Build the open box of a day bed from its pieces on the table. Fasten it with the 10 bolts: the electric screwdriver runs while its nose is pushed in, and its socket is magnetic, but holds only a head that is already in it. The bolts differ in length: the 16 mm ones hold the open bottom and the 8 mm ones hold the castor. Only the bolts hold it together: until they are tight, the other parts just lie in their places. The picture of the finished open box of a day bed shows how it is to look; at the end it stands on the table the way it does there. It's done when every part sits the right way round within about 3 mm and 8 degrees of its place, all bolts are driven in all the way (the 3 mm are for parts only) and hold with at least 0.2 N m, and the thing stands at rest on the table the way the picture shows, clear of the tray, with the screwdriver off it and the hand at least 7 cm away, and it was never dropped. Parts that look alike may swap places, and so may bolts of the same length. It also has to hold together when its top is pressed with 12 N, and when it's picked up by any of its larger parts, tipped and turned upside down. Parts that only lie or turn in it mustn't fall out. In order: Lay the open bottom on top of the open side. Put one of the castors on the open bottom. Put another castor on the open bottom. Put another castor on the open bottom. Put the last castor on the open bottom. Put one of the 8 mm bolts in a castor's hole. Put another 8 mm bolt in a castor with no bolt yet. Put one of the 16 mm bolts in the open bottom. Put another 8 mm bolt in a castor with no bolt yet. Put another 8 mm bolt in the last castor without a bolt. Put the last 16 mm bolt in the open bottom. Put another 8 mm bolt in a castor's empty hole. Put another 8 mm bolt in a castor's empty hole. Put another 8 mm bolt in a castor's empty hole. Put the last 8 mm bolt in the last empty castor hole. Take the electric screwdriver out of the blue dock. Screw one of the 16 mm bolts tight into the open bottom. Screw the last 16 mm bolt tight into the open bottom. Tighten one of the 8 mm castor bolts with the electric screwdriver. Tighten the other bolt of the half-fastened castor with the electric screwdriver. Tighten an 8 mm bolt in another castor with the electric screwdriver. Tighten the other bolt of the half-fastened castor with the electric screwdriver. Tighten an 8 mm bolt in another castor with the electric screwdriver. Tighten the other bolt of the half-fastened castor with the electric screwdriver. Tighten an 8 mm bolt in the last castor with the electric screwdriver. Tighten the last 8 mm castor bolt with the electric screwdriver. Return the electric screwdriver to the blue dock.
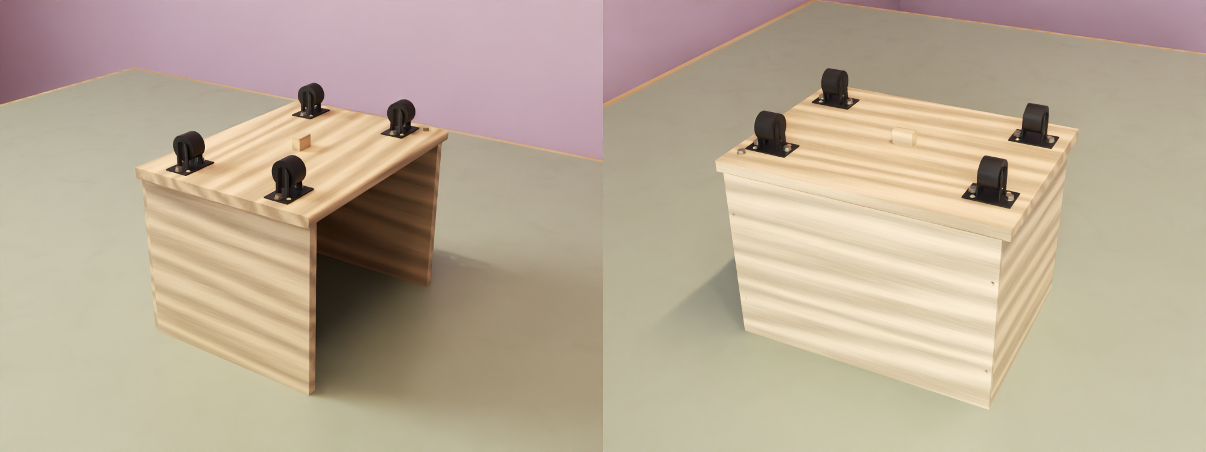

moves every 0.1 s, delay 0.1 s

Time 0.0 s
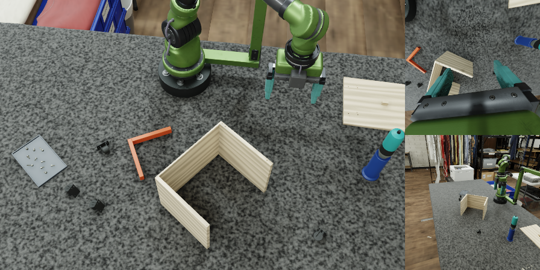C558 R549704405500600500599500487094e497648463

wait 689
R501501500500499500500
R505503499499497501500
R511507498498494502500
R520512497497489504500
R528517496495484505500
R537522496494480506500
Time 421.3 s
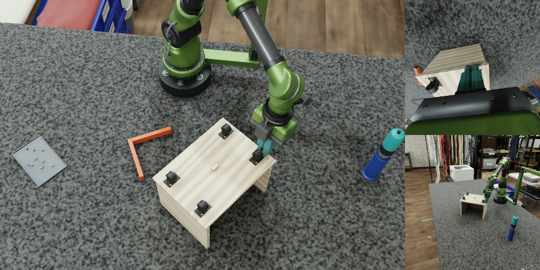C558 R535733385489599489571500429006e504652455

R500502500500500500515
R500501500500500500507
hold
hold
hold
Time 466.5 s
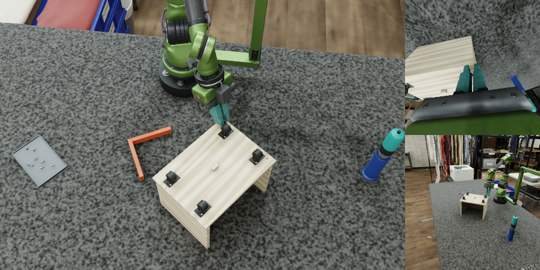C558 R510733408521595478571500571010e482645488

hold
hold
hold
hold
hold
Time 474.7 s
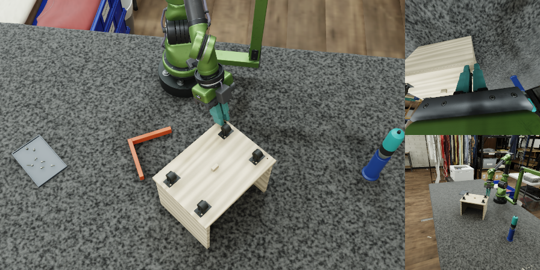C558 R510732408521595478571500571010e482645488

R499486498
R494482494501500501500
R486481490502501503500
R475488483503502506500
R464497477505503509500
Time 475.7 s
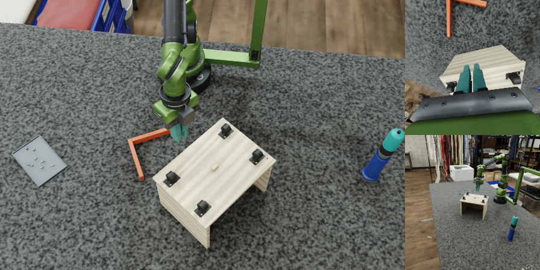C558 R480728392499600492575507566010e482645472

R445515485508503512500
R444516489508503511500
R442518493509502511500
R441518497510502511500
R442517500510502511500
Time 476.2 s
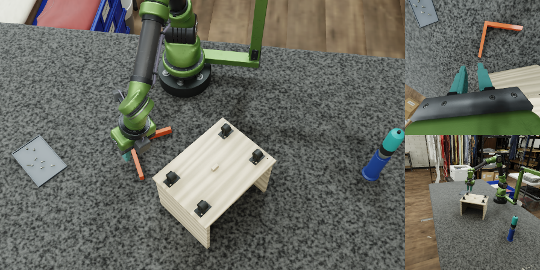C558 R449737385478597509576511564026e479650452

R444516503510501511500
R444516506511501511500
R445516510511501511500
R445515512512501510500
R446514514512500510500
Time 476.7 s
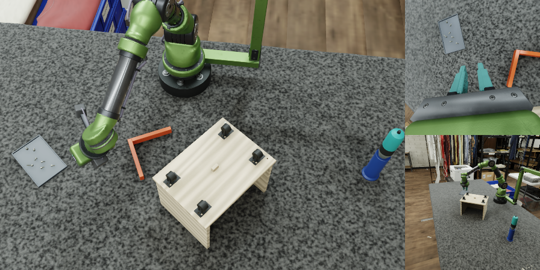C558 R419745389460587529575513564026e473659435

R446515517513500510500
R447516520514500510500
R448517522514500509500
R449517525515499509500
R450517527515498509500
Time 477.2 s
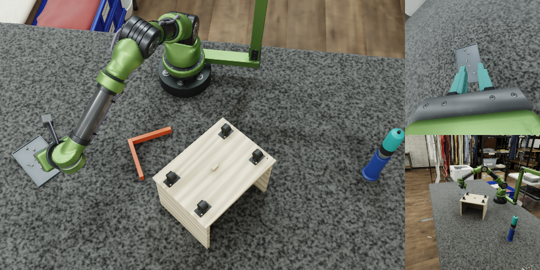C558 R390754399447569550574509567026e464673422

R454517526515498508500
R460517524514498507500
R470517520511498506500
R480517514508499504500
R489513507505499502500
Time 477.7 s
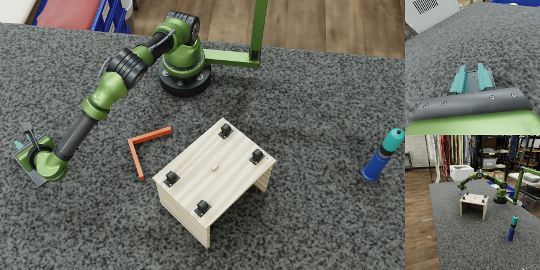C558 R369763412438547563571501570026e455690414

R495508502
R499504500500500501500
hold
hold
hold
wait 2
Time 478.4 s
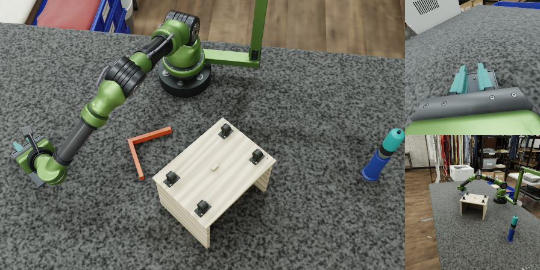C558 R367766413437544564571500570026e453695413

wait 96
R499501500500500500484
R499501499500499500500
R500502499
R500503500500498500500
R500505500500498500500
R499505499500498500500
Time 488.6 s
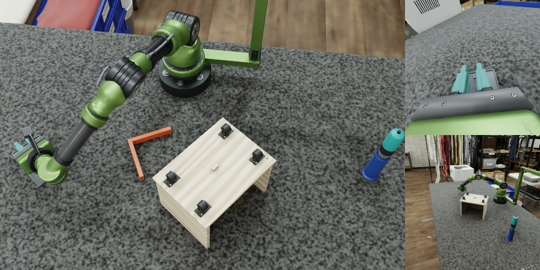C558 R367767413436544563570500571013e454695413

R499506499500498500500
R500506500500498500500
R501506500
R500505500
R499505500
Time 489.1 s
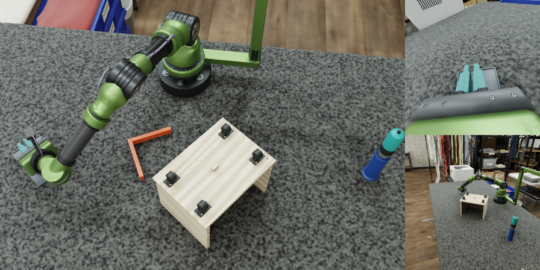C558 R367770412434544561568500574010e454696412

R500504500
R500502500
hold
R500500500
hold
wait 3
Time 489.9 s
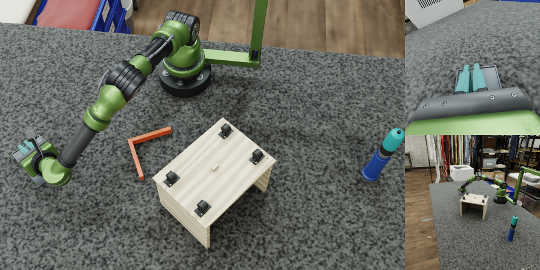C558 R367772412434544561568500574010e453697412

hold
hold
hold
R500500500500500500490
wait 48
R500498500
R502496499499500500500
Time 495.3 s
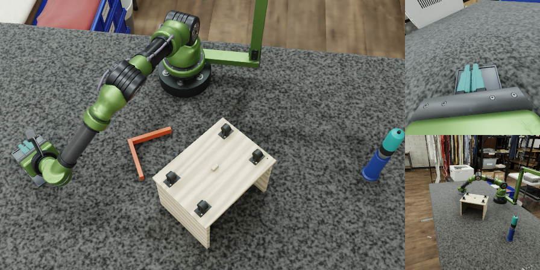C558 R367772412434544561568500574006e453697412

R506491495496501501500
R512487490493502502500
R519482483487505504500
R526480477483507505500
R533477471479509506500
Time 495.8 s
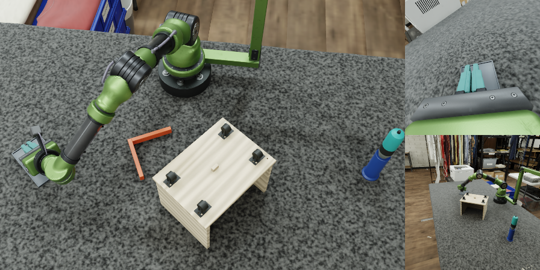C558 R373765407435550557571514569006e457691413

R538476470477510506500
R541476471476511504500
R543476473476511503500
R544477474477512502500
R545478475478512501500
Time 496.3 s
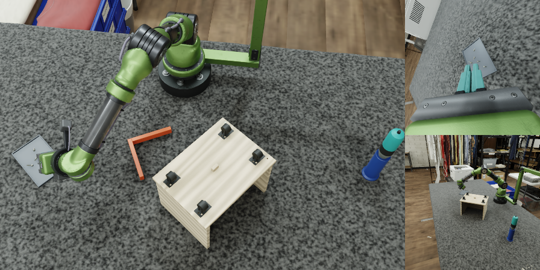C558 R395752391439567543579545541006e469676419

R547478477478513500500
R547478479479513499500
R547478480480514498500
R547479482481514497500
R549479484481514495500
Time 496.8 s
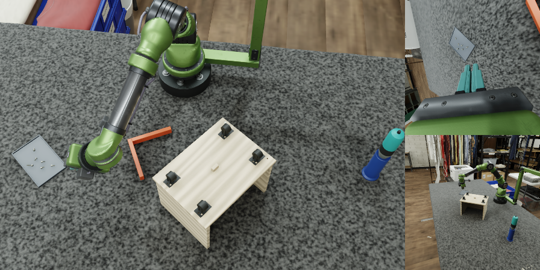C558 R420740380449582527585553501006e479664428

R551479486482514494500
R551478487483514493500
R551478489484514493500
R551480491486514491500
R552482494487515490500
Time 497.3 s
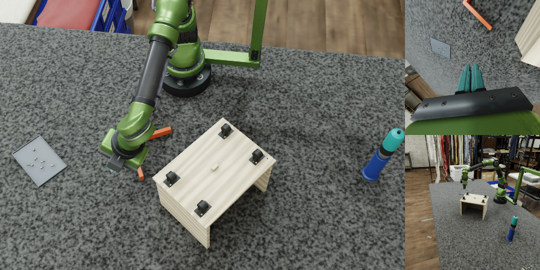C558 R448728373465593510585537463006e485656439

R553483497487515489500
R554484499489515488500
R551490500491514488500
R545498500492512489500
R534508500494509492500
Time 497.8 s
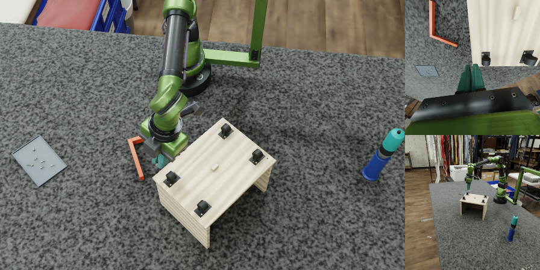C558 R476721372486599497576509436006e488651449

R523515500496507494500
R512517499498504496500
R504515498
R500511499
R500506500
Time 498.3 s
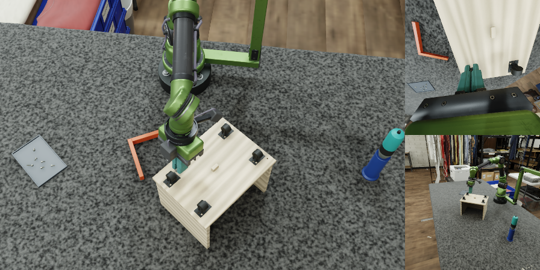C558 R484728371493600493571500429006e489651450

hold
R500501500
hold
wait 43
R498503499
R497506498
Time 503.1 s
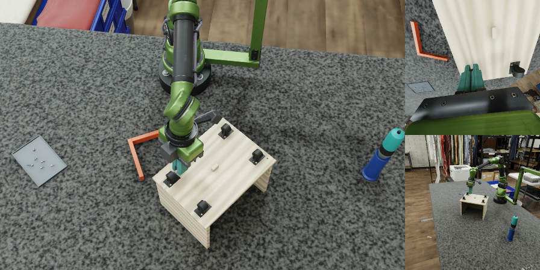C558 R484729371493600493571500429006e489651450

R498506499499500501500
R500504500
R500503500500500500500
R500503499
R500502500
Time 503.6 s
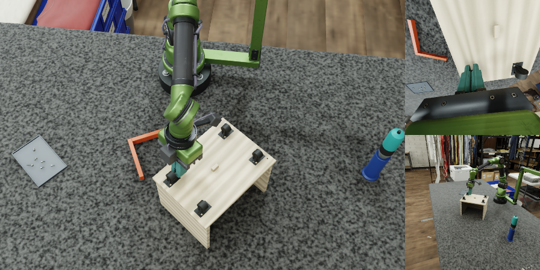C558 R483732371492599492571500429006e489651449

R500502500
hold
R500501500
hold
hold
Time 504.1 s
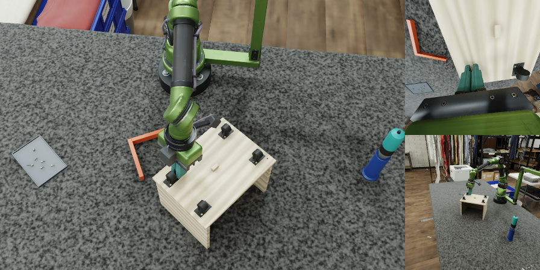C558 R483733371492599492571500429006e489651449

hold
hold
hold
hold
hold
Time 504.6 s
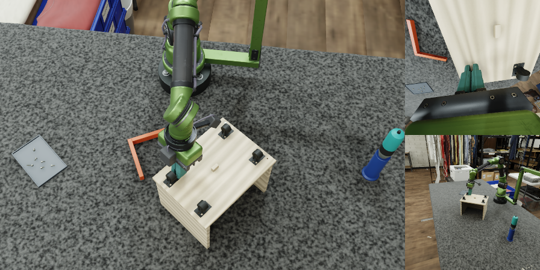C558 R483733371492599492571500429006e489651449

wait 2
R501501500
hold
R500501500500500500515
R500501500500500500507
hold
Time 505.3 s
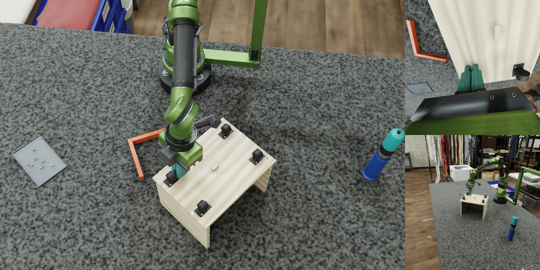C558 R484733371492599492571500429006e489651448

hold
hold
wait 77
R500499500
R500498500
R500495500
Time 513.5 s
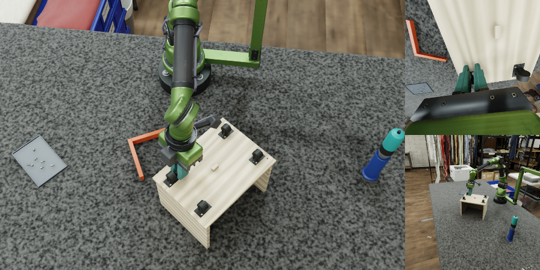C558 R484733371492599492571500429013e489651448

R501488502
R502482503501501498500
R502479504502504494500
R501480506503508490500
R500483506504512485500
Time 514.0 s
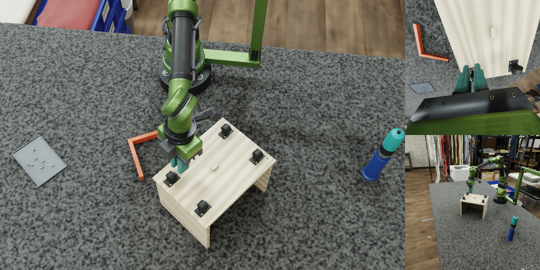C558 R484726372496600494569498428013e488650451

R497488504505515480500
R495493502505518477500
R493495499504520477513
R491496496502521477500
R487499494500522478500
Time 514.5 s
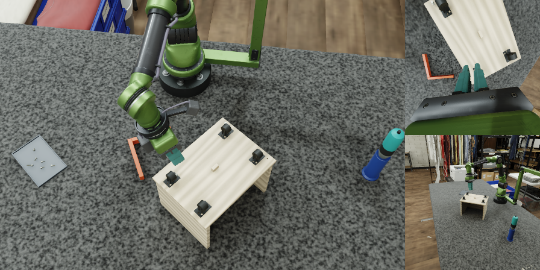C558 R482720374531595498542484410013e483651449

R483503491499523479500
R480507489498524480500
R475512488497525481500
R470515488496526482500
R465517488495527484500
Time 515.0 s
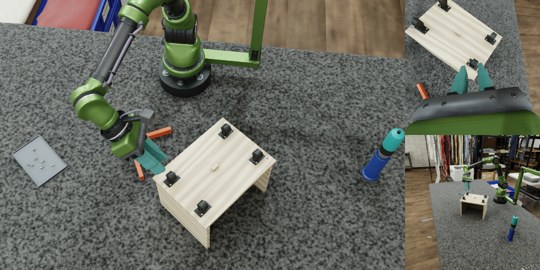C558 R473722369559577475492475403026e475653446

R461518489495527485500
R456520491494527486500
R452522494494528488500
R449522498495529489500
R447522503495528490500
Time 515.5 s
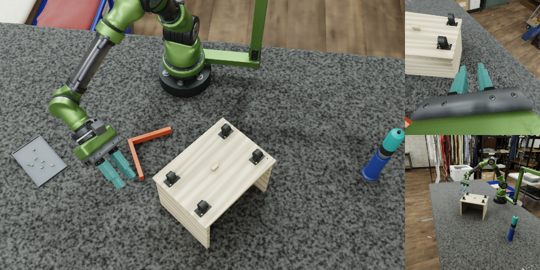C558 R450733363556556438440476424026e466657441

R446522507496527491500
R446521511496527492500
R446519515496527493500
R446519519497526494500e485511494
R448519523498525495500
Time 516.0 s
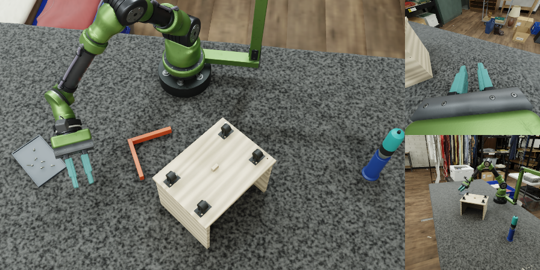C558 R421744368525542413407485466026e455663438

R450519526498525495500
R452518529498525495500
R454518533499525496500
R456517537500524496500
R460518538500523496500
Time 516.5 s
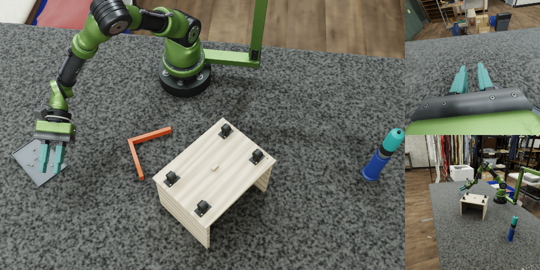C558 R394754383487538409401494512026e447669436

R465519536500521497500
R472519531500518497500
R479517523500513498500
R486514516500508499500
R494509507500504500500
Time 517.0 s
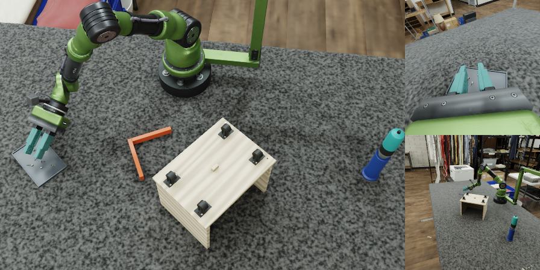C558 R377764400458540418411500545026e440675435

R498505502
hold
hold
hold
hold
hold
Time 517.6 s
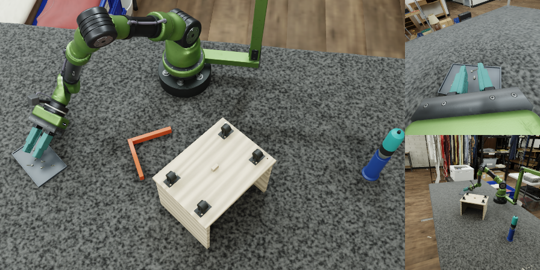C558 R375767402456540420412500548026e438677434

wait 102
R500500500500500500484
hold
R500501500
R500503500
R500504500
R501504500
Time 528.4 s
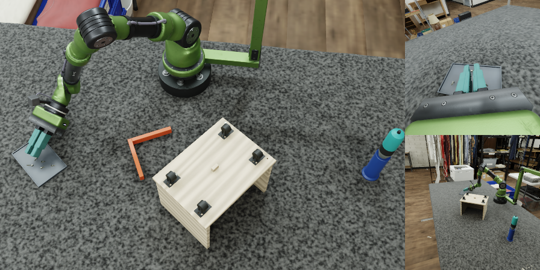C558 R375767402456540420412500548010e438678434

R501505500
R501506501
R500506500500501500500
R500506500
R500505499
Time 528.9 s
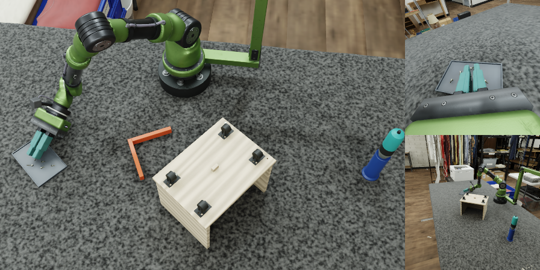C558 R376770402455540420413500549010e437680433

R500504500
hold
R500501500
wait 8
R500500500500500500490
hold
hold
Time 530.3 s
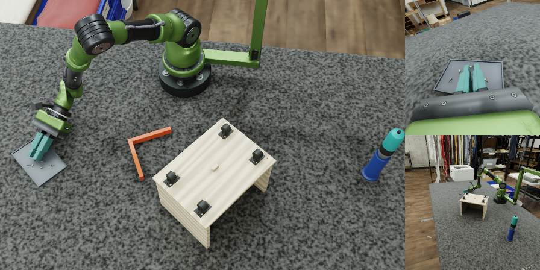C558 R376772402455540420413500549010e436681433

hold
hold
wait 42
R500498500
R502494498501499500500
R507490491501496500500
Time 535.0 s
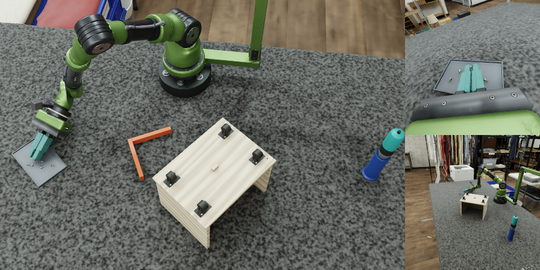C558 R376771402455540420413500549006e436681433

R513487483501492500500
R520484474501487500500
R527483466501483501500
R534483460501480502500e517489497
R540482458502477502500
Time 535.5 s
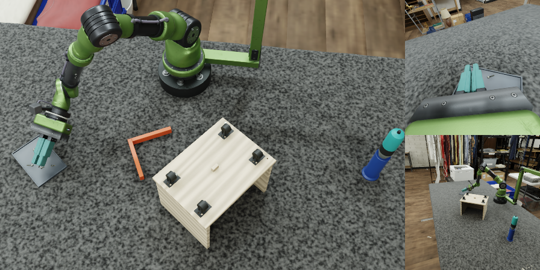C558 R384764391470541414405498532006e442675433

R543482460502476502500
R545482464503476502500
R547481467503476502500
R548480469503476503500
R549479473504476504500
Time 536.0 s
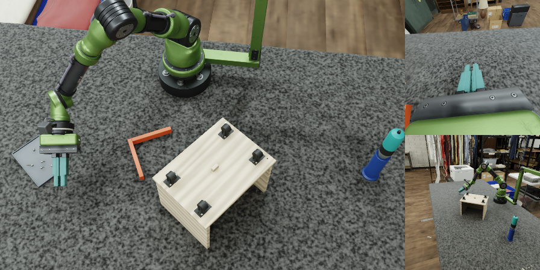C558 R408754371507545411401494489006e451668433

R550478477504475505500
R551479481504475505500
R553480484505474506500
R554480487505474507500
R554479490505473508500
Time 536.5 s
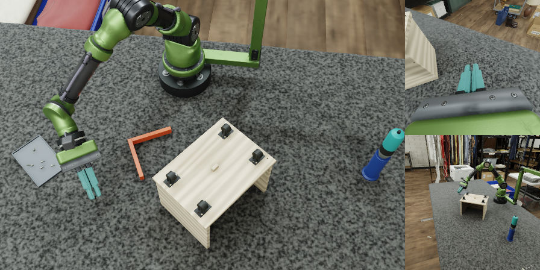C558 R435743359541554426417488445006e461662435

R553476493505473509500
R551474497505472511500
R549474500505472512500e521494502
R546475502505472513500
R542476503504472515500
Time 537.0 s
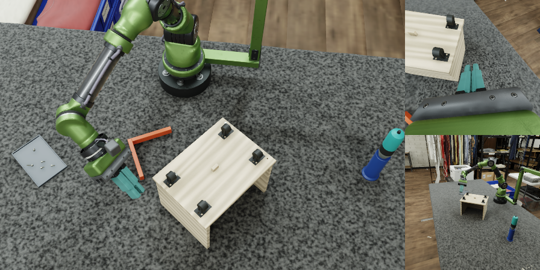C558 R463730356559570458458482411006e472658437

R538478503504473516500
R535484503503474517500
R532490502502474518500
R530496501501474519500
R528499499499475520500
